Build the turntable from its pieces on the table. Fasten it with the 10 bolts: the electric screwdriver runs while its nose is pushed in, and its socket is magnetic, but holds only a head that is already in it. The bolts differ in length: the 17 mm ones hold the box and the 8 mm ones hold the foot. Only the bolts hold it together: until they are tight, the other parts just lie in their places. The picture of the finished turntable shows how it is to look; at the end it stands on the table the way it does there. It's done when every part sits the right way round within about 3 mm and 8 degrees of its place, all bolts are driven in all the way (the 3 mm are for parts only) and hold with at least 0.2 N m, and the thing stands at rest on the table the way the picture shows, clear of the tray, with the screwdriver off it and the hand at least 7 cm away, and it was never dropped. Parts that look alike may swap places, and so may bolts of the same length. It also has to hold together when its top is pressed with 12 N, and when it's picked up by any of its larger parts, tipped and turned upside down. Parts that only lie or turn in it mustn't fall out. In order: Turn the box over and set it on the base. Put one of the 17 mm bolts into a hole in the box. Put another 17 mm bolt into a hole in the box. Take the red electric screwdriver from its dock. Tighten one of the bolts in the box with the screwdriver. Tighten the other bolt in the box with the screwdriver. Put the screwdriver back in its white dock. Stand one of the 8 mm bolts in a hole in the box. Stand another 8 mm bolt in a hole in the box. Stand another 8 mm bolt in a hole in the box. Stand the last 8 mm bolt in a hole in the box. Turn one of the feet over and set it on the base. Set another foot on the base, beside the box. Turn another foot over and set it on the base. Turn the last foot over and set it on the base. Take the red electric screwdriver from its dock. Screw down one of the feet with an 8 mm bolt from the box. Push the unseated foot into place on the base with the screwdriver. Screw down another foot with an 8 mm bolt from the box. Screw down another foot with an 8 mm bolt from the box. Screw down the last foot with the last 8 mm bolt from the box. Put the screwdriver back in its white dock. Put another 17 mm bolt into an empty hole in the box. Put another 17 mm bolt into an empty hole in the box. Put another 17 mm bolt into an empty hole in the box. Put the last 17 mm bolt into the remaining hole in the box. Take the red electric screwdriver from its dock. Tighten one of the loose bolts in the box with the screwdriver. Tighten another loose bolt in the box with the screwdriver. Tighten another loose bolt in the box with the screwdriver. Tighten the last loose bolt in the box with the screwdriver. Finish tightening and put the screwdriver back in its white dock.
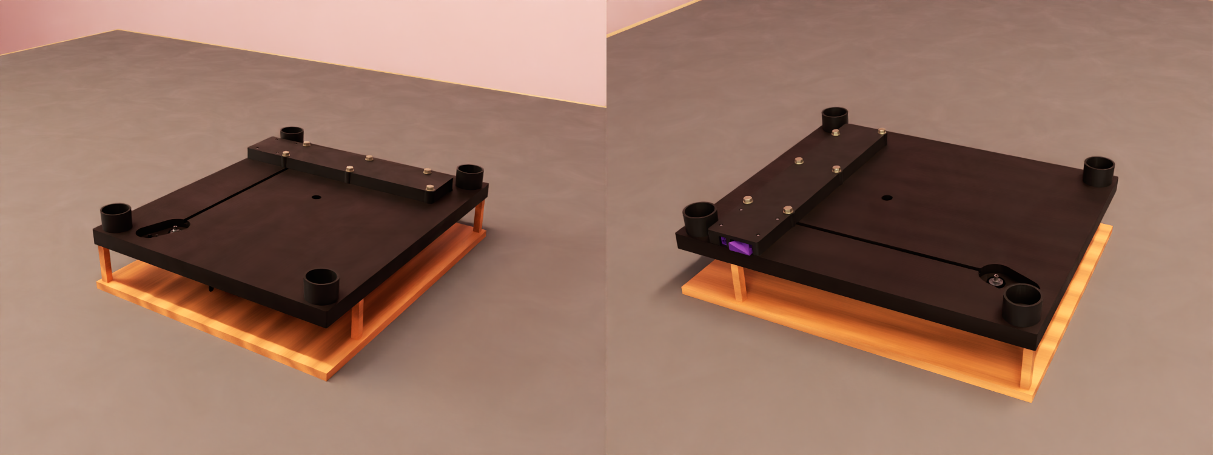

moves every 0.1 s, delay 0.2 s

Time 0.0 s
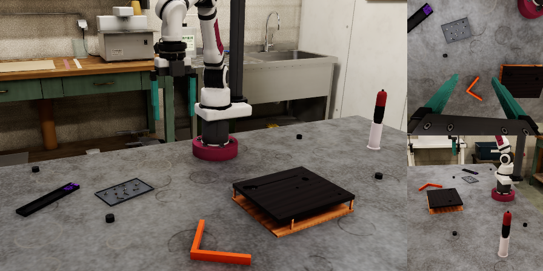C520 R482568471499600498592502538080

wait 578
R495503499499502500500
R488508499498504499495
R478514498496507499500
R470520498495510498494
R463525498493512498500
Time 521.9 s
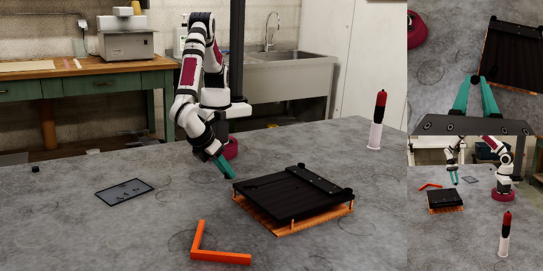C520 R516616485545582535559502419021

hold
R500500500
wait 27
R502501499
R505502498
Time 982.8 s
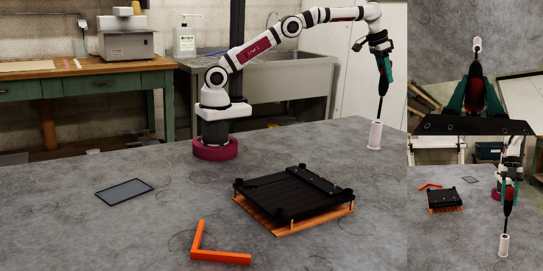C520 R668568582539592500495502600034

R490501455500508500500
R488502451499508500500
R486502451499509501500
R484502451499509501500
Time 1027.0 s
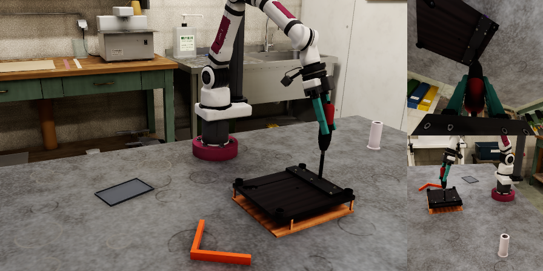C520 R585582483528592473568502574034

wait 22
R500495500
R499491499
R495488497
R490487494
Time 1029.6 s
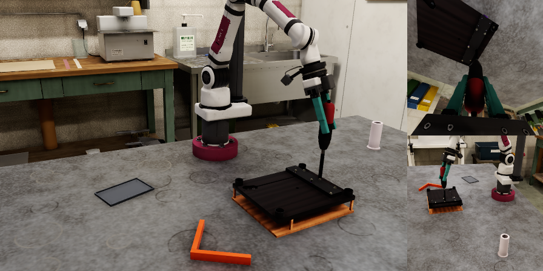C520 R585581483528592473568501574034

R486491492
R484498491
R488503494
R494504498499500501500
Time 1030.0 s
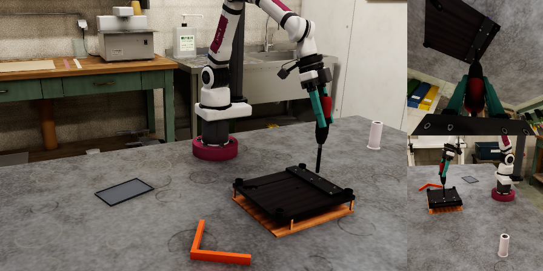C520 R581576481528592473567501574034

R498502499
hold
R500500500
hold
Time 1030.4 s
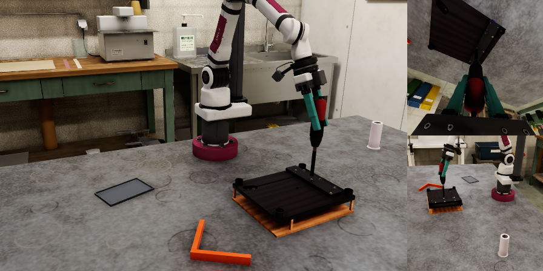C520 R578578479527592473567502574034

hold
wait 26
R500500500
R500503501
R500505501
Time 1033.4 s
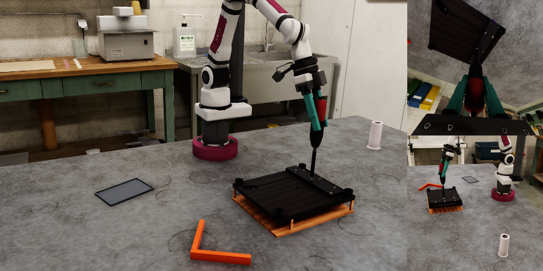C520 R578578479527592473567502574034

hold
hold
hold
hold
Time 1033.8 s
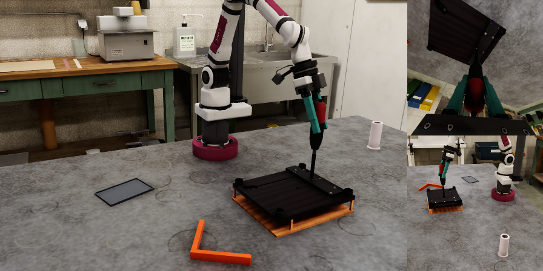C520 R578580479527592473567502574034

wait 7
R500500500
hold
R500501500
R500502500
R500502500
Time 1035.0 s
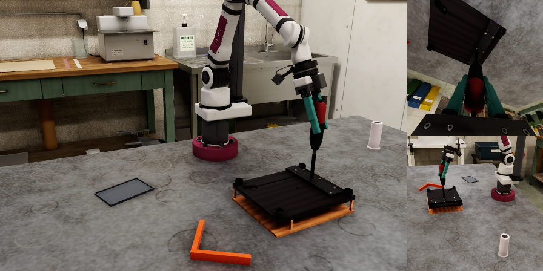C520 R578580479527592473567502574034

R500502500
R500502500
hold
R500502500
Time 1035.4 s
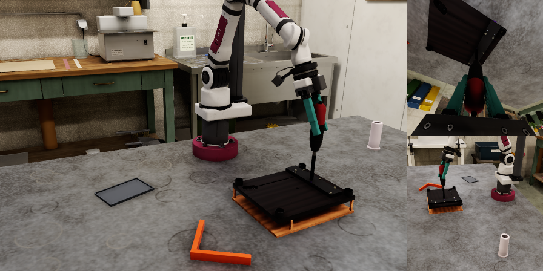C520 R578581479527592473567502574034

R500503500
R500504500
R499504500
hold
R500504500
